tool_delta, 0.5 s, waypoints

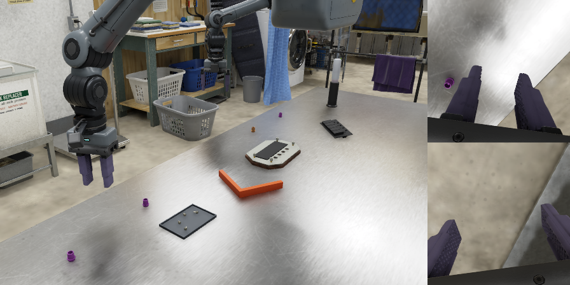R 8 429 1647, 0 100 0, 99 0 -10, 94. L -261 413 764, 1 100 0, -98 1 22, 40. Base. Camera 513, 0 39 92, 100 0 0

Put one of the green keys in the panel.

R500500500 L628483509500500539492 B500500500
